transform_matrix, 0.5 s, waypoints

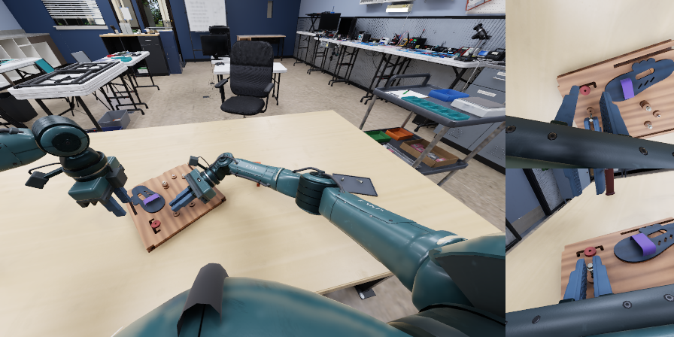R 471 153 61, -39 86 -35, 91 42 3, 11. L 442 261 132, 0 0 -100, 100 -1 0, 32. Base. Head -12 42. Camera 111 -18 498, 73 -16 -67, -21 -98 0
right matrix: -0.169 0.907 -0.387 0.471 0.303 0.421 0.855 0.153 0.938 0.028 -0.346 0.061; gripper: 0.011
left matrix: 0.006 1.000 0.004 0.442 1.000 -0.006 -0.004 0.261 -0.004 0.004 -1.000 0.132; gripper: 0.032
base: 0.000 0.000 0.000
head: -0.211 0.729

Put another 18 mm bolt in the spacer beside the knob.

right matrix: -0.169 0.907 -0.386 0.471 0.303 0.421 0.855 0.154 0.938 0.027 -0.346 0.054; gripper: 0.000
